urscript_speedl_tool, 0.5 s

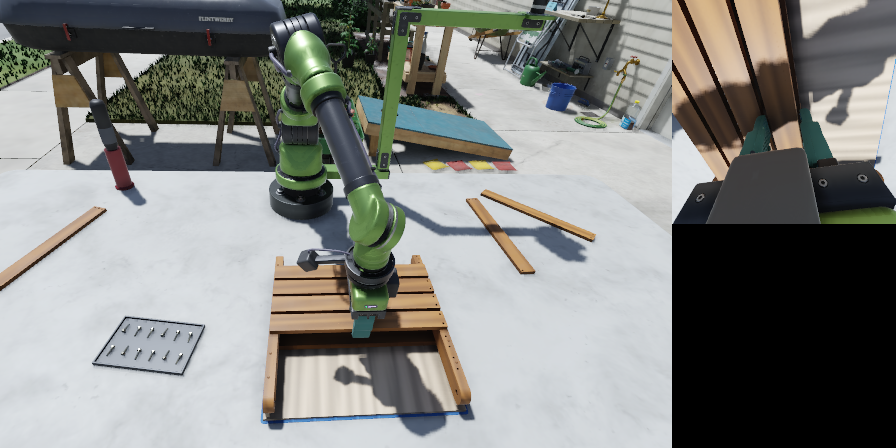R 63 488 396, 0 99 12, 6 12 -99, 38. Camera 551, 3 60 80, 100 -5 0

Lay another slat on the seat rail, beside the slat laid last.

speedl(in_tool([0.023, -0.017, -0.030, 0.00, 0.00, 0.03]), a=5)
rq_move(152)
